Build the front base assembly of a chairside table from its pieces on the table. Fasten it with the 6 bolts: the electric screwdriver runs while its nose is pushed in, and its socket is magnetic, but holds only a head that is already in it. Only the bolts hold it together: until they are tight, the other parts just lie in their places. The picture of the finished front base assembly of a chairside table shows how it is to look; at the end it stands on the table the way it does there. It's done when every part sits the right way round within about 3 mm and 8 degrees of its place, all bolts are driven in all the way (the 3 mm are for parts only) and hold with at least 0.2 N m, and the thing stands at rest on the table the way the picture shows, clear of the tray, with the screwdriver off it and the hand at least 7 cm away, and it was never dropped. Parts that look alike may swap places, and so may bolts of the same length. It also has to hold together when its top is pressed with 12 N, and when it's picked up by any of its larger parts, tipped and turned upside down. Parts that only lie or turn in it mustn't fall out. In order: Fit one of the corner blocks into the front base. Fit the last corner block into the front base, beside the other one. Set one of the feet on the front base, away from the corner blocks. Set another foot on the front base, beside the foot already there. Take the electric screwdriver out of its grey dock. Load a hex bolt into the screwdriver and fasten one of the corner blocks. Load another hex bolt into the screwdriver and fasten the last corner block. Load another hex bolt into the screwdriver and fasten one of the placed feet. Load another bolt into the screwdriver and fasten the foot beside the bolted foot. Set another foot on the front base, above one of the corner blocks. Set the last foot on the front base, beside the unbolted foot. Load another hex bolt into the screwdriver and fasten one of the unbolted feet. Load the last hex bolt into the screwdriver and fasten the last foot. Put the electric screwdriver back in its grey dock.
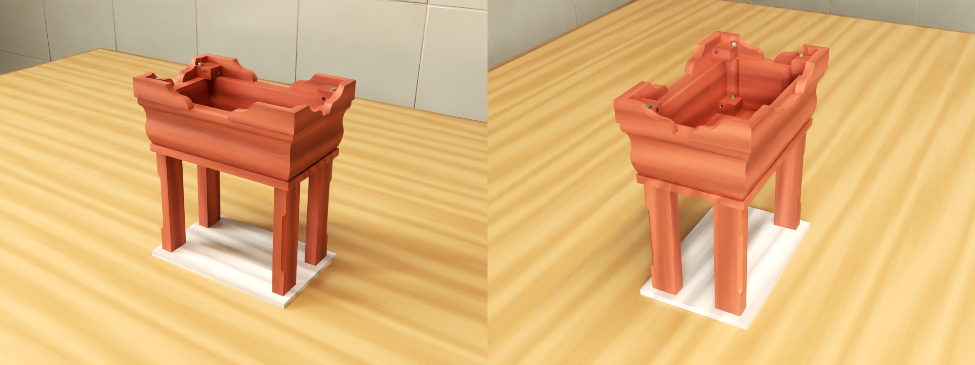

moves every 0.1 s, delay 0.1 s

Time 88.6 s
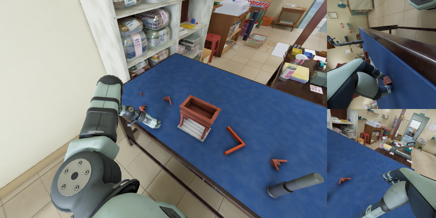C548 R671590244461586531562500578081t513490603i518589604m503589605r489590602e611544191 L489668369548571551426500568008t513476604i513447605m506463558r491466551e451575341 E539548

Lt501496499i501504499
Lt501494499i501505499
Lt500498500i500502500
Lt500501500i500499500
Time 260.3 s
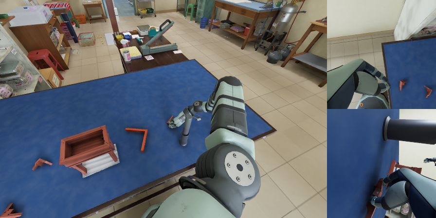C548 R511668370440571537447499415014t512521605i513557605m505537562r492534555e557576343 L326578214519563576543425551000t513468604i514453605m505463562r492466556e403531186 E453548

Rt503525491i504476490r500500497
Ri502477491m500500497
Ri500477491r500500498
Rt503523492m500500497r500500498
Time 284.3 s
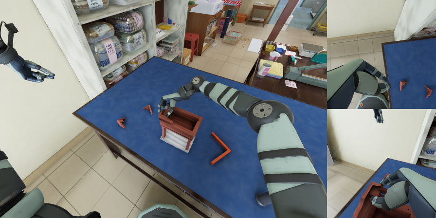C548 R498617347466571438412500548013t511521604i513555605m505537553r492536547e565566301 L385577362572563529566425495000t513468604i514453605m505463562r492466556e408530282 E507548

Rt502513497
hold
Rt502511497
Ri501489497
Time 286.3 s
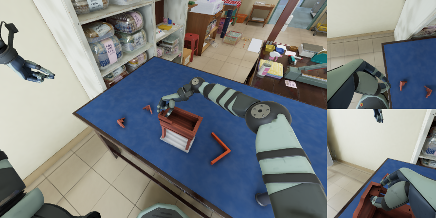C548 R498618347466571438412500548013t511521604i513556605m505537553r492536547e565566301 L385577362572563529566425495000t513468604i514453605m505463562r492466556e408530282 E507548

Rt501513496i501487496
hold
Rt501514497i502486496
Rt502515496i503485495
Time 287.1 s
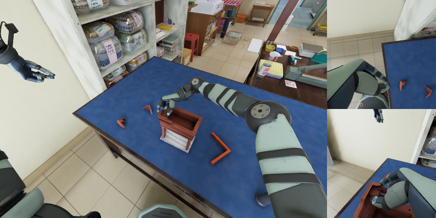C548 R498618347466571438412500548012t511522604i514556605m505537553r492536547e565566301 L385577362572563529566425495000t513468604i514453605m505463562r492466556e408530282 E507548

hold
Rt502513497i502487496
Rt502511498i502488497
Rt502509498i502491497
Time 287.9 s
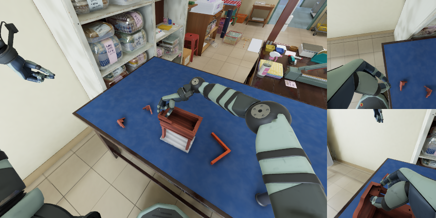C548 R498618347466571438412500548013t511521604i513556605m505537553r492536547e565566301 L385577362572563529566425495000t513468604i514453605m505463562r492466556e408530282 E507548

hold
Rt501510498i501490498m500500499r500500499
Rt501511498
hold
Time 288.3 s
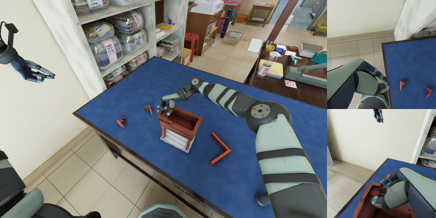C548 R498618347466571438412500548013t511521604i513556605m505537553r492536548e565566301 L385577362572563529566425495000t513468604i514453605m505463562r492466556e408530282 E507548

Rt501509498
Rt501506499i501492498
Rt501504499i501494498m500500502r500500501
Rt501503500i501495499m500500503r500499502
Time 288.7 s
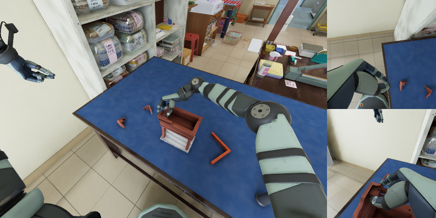C548 R498618347466571438412500548013t511521604i513556606m505537553r492536547e565566301 L385577362572563529566425495000t513468604i514453605m505463562r492466556e408530282 E507548

Ri500497499m500500503r500499503
Rt501506499i500495499m500500503r500499503
hold
Rt501505499i501495499
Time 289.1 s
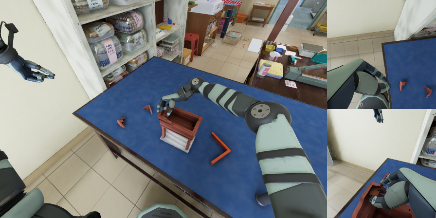C548 R498618347466571438412500548014t511521605i512556605m505537556r492535550e565566301 L385577362572563529566425495000t513468604i514453605m505463562r492466556e408530282 E507548

Rt501504499
Ri501496499
Rt500504499r500500501
R501500499t500506499i500494499
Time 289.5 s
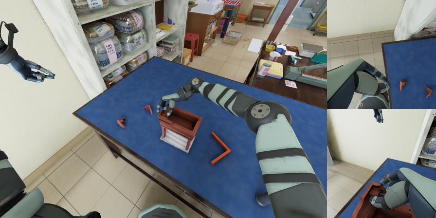C548 R498618347466571438412500548014t512521604i513557605m505537557r492535551e565566301 L385577362572563529566425495000t513468604i514453605m505463562r492466556e408530282 E507548

R501502499499501500500t501510498i501490498m500500499r500501499
R501503499498501501500t501512497i501488497m500500498r500500498
R501503499498501501500t501510497i502490497m500500498r500500498
R502503499499502500500t501508498i501492498m500500498r500501498
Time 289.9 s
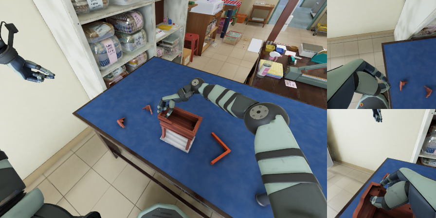C548 R498619347465569437413500549013t511521604i513556606m505537556r492535550e565568301 L385577362572563529566425495000t513468604i514453605m505463562r492466556e408530282 E507548

R501502499t501506499i501494499
R501502499499501500500t501508498i501493498
R501502498t501509498i501491497r500500499
R501502498t501508499i501492498
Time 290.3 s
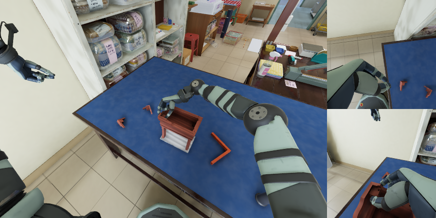C548 R498620348464568437414501551013t511521604i513556605m505537554r492536548e565569301 L385577362572563529566425495000t513468604i514453605m505463562r492466556e408530282 E507548

R501502498t501510498i501490498
Rt501514496i501487496m500500499
R501500498i502487496
Rt501510497i502489497m500501499
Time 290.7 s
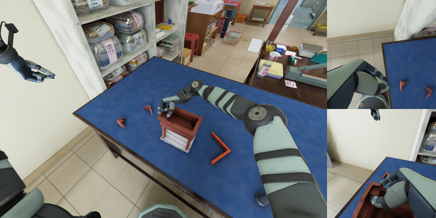C548 R498621347464568437414501551012t511522604i512556605m505537554r492536548e565570301 L385577362572563529566425495000t513468604i514453605m505463562r492466556e408530282 E507548

Rt501509498i502491498
Rt501510498i501490497
Rt501512497i501487496
hold
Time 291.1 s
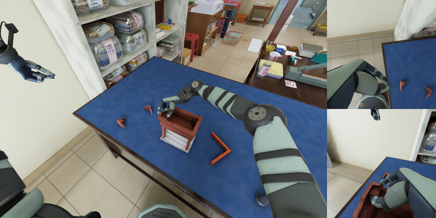C548 R498621347464568436414501551013t511522604i513556605m505538553r492536548e565570301 L385577362572563529566425495000t513468604i514453605m505463562r492466556e408530282 E507548

Rr500501499
hold
Ri502488497
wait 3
Rt501511498
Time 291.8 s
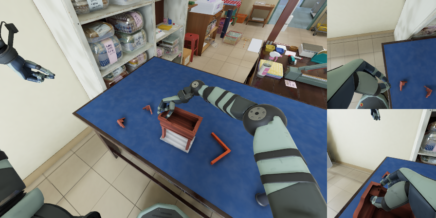C548 R498621347464568436414501551013t511522604i513556605m505538553r492537547e565570301 L385577362572563529566425495000t513468604i514453605m505463562r492466556e408530282 E507548

Ri501488497
hold
Rt501510498i501489497
Rt501508498i501491498
Rt501506498i501493498r500499501
Rt500504499i500494499m500499501
Ri500495499m500499503r500499502
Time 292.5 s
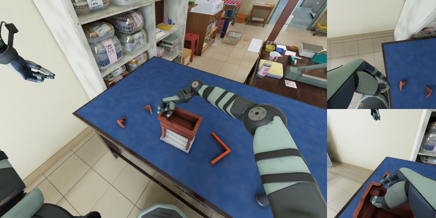C548 R498621347464568436414501551013t511522604i513556606m505538553r492537547e565570301 L385577362572563529566425495000t513468604i514453605m505463562r492466556e408530282 E507548

Rt500507499i501492498r500499502
Rt501508498i502490497m500500501r500500501
Rm500500499r500500499
Ri501491498
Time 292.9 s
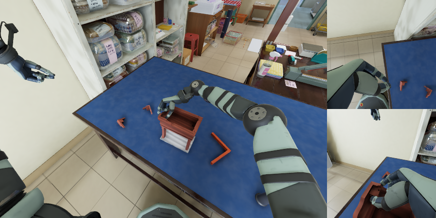C548 R498621347464568436414501551013t511521604i513556606m505537555r492535549e565570301 L385577362572563529566425495000t513468604i514453605m505463562r492466556e408530282 E507548

Rt501511497i501488497
Rt501515496i501485495m500501499r500501499
Ri502484495
Ri502485495
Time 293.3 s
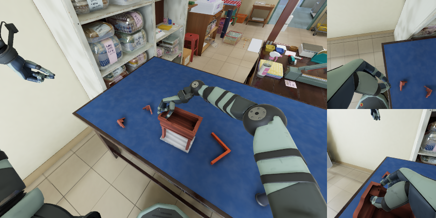C548 R498621347464568436414501551013t511522604i512556605m505538554r492536547e565570301 L385577362572563529566425495000t513468604i514453605m505463562r492466556e408530282 E507548

Rt501514497i502486496m500500499
Rt501513497
hold
Rt501511497i502488497
Rt501510498i502489497
Rt501509498i502490497
Rt500508499i501491498
Rt500508498
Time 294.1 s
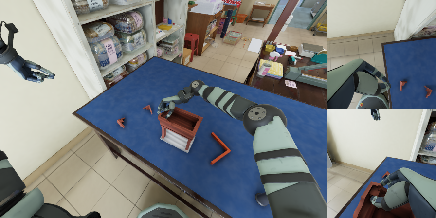C548 R498621347464568436414501551013t511522604i513556605m505538553r492536547e565570301 L385577362572563529566425495000t513468604i514453605m505463562r492466556e408530282 E507548

Rt500509498i501490498
Rt500508498
Ri501491497
Rt500506499i501492498m500500501
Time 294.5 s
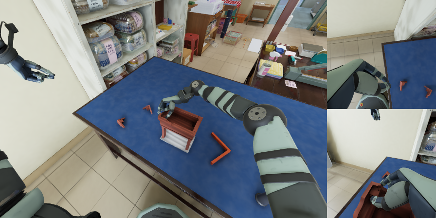C548 R498621347464568436414501551013t511522604i513556606m505538553r492536547e565570302 L385577362572563529566425495000t513468604i514453605m505463562r492466556e408530282 E507548

Rt500505499i501493499m500500502r500499501
Rt500507498i501492498r500499502
Ri501491498r500499501
Rt500506499i501492498
hold
Rt500508499i501491498
Rm500500499
Rt500505499i501494499
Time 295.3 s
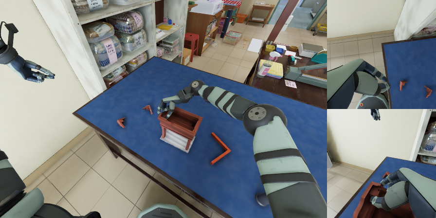C548 R498621347464568436414501551013t511521604i512556606m505538554r492535548e565570301 L385577362572563529566425495000t513468604i514453605m505463562r492466556e408530282 E507548

Rt500502500i500498500m500499500
Rt500499500i500500499m500500501
Ri500500499
Rt500498500i500501500
hold
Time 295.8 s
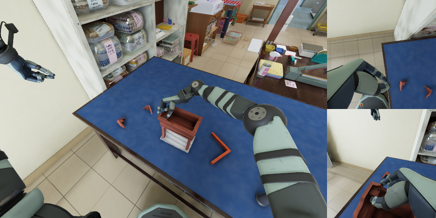C548 R498621347464568436414501551015t511521604i512558605m506537555r492535548e565570301 L385577362572563529566425495000t513468604i514453605m505463562r492466556e408530282 E507548

Rt500496500i500503500
Rt500492500i500506500m500500502r500499502
Rt501489500i500507500m500499504r500499504
Rt501489500m500499506r500499505
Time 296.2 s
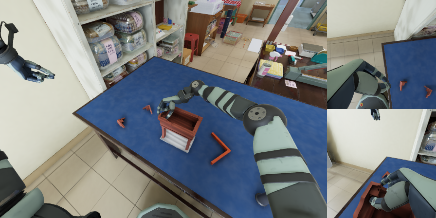C548 R498621347464568436414501551019t511518604i512561606m506538555r492535549e565570301 L385577362572563529566425495000t513468604i514453605m505463562r492466556e408530282 E507548

Rt502492500r500500505
Rm500500503r500500503
Rm500500502r500500502
Rt501499500
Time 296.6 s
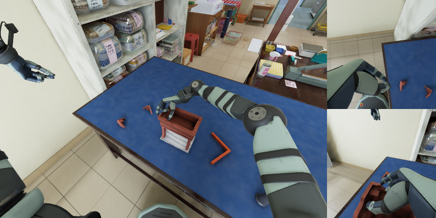C548 R498621347464568436414501551031t513508604i512566606m506537561r492534555e565570301 L385577362572563529566425495000t513468604i514453605m505463562r492466556e407530282 E507548

Rt500503500
Rt499505500
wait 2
Rt499502500
hold
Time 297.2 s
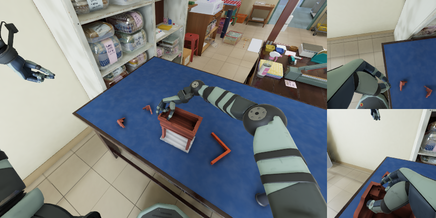C548 R498621347464568436414501551027t513512604i512566606m505536562r492534555e565570302 L385577362572563529566425495000t513468604i514453605m505463562r492466556e408530282 E507548

Rt500502500
hold
hold
hold
hold
hold
Rt499501500
hold
hold
Rt499500500
hold
hold
hold
hold
hold
hold
hold
Rt499499500
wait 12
Rt499499500
hold
hold
hold
hold
hold
Rt498498500
hold
hold
hold
hold
hold
hold
hold
hold
Rt499499499
hold
hold
hold
hold
Rt500501501
Rt501501501
hold
hold
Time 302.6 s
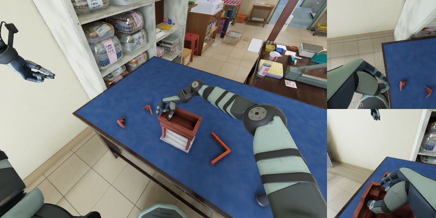C548 R498621347464568437414501551027t512512604i512566606m505536562r492534555e565570301 L385577362572563529566425495000t513468604i514453605m505463562r492466556e407530282 E507548

Rt501501500
hold
hold
Rt501501500
hold
hold
hold
hold
hold
hold
hold
Rt501502500
hold
Rt502502500
hold
hold
Rt499499500
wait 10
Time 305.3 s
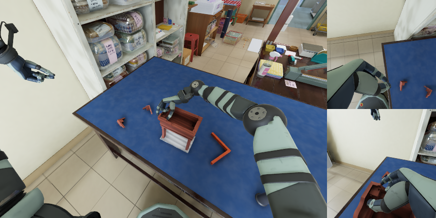C548 R498621347464568436414501551026t513513605i512566606m505536562r492534555e565570301 L385577362572563529566425495000t513468604i514453605m505463562r492466556e408530282 E507548

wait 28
R501498499
R503495502
R505491506
R508486511
R513482512
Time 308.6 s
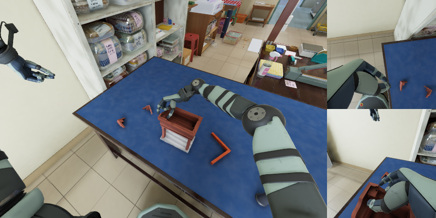C548 R499619349464568437414501551026t513513605i512566606m505536562r492534555e564570302 L385577362572563529566425495000t513468604i514453605m505463562r492466556e408530282 E507548

R522479507501500500500
R532477501503501498500
R540477497506501496500
R544478494508502495500
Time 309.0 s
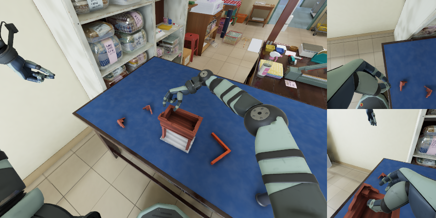C548 R508611353464570438414502551026t513513605i512566606m505536562r492534555e567568301 L385577362572562529566425495000t513468604i514453605m505463562r492466556e408530282 E507548

R546482492509503494500
R547485491509503493500
R548486491509503492500
R548487491510503492500
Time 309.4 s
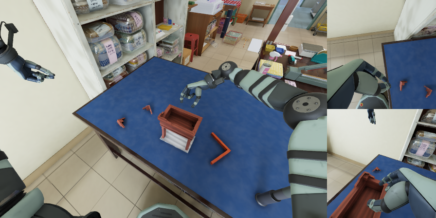C548 R528603352469580449416502555026t513513605i512566606m505536562r492534555e580552294 L384577362572563529566425495000t513468604i514453605m505463562r492466556e407530282 E507548

R548488491510503492500
R548489490509503492500
R548491490509504492500
R548492489509504492500
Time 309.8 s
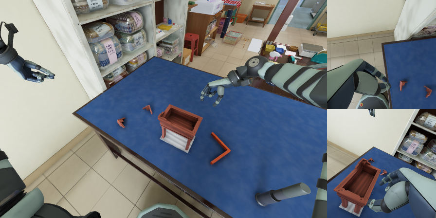C548 R549599349477590464420503559026t513513605i512566606m505536562r492534555e587539284 L384577362572563529566425495000t513468604i514453605m505463562r492466556e407531283 E507548

R548492489508504492500
R548493489508504492500
R548495488507504493500
R548495488506505494500
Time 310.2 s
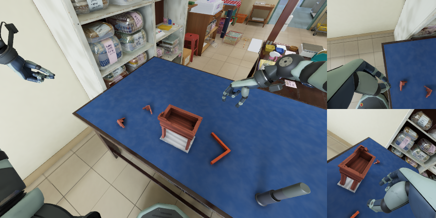C548 R571596346486596477424504565026t513513605i512566606m505536562r492534555e590530274 L384577362572563529566425495000t513468604i514453605m505463562r492466556e407531283 E507548

R549495488506505494500
R548495489506504494500
R548494488506504495500
R548494488505504496500
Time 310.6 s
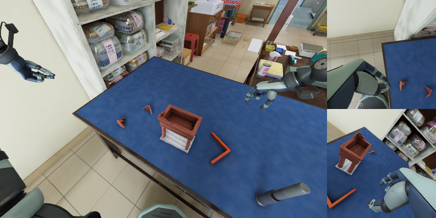C548 R592594342493599488429504571026t513513605i512566606m505536562r492534555e595527267 L384577362572563529566425495000t513468604i514453605m505463562r492466556e407531283 E507548

R547496488504504497500
R546496488504504497500
R546496488504504497500
R547495489503503498500
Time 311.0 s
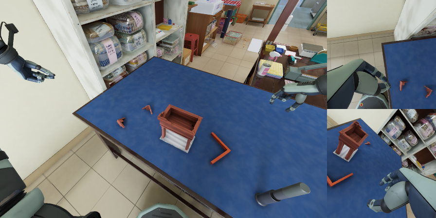C548 R613592338498600495434502575026t513513605i512566606m505536562r492534555e602530261 L384577362572563529566425495000t513468604i514453605m505463562r492466556e407531283 E507548

R544496490502502499500
R538498492502502499500
R528498494
R519498495
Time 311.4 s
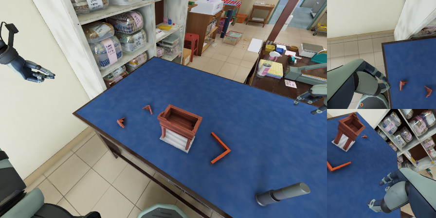C548 R633590334499600499437500578026t513513605i512566606m505536562r492534555e610538259 L384577362572563529566425495000t513468604i514453605m505463562r492466556e407531283 E507548

R509498497500501500500
hold
hold
hold
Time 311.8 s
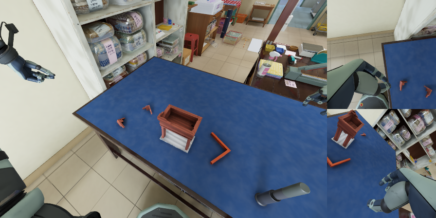C548 R638590333499600499438500578026t513513605i512566606m505536562r492534555e612543259 L384577362572563529566425495000t513468604i514453605m505463562r492466556e407531283 E507548

hold
hold
B501503493
B502508479
B503515463
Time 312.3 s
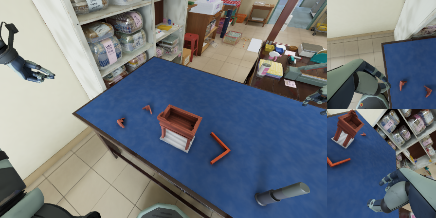C548 R638590333499600499438500578026t513513605i512566606m505536562r492534555e612542259 L384577362572563529566425495000t513468604i514453605m505463562r492466556e407531283 E507548

B505520450
B506524440
B507526434
B507526431
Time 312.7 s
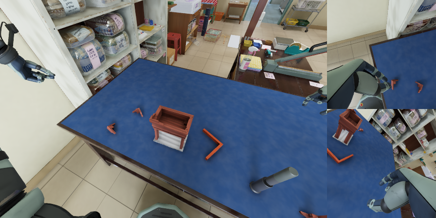C548 R638590333499600499438500579026t513513605i512566606m505536562r492534555e612543259 L384577362572563529566425495000t513468604i514453605m505463562r492466556e407531283 E507548

B507525434
R500500498 B506523440
B505520450
B504515463
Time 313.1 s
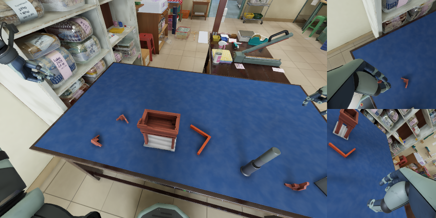C548 R638590333499600499438500579026t513513605i512566606m505536562r492534555e612542259 L384577362572563529566425495000t513468604i514453605m505463562r492466556e407531283 E507548

B502508478
hold
hold
hold
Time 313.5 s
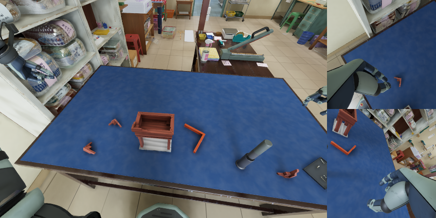C548 R638590333500600499438500579026t513513605i512566606m505536562r492534555e613542258 L385577362572563529566425495000t513468604i514453605m505463562r492466556e408531283 E507548

hold
hold
hold
hold
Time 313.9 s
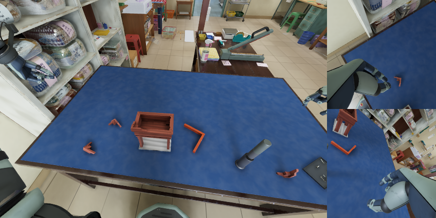C548 R638590333499600499438500579026t513513605i512566606m505536562r492534555e612542259 L384577362572563529566425495000t513468604i514453605m505463562r492466556e407531283 E507548

hold
hold
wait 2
E501500
E516500
